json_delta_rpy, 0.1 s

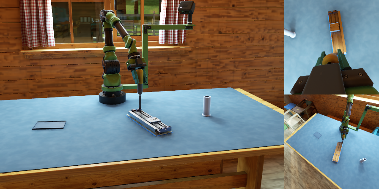R 284 125 189, 49 17 -86, 31 -95 -1, 39. Camera 1844 -194 570, -94 20 -28, 20 98 0

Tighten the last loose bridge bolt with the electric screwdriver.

{"arm": {"position": {"x": 0.3, "y": 0.2, "z": 2.5}, "grip": 0.31}}
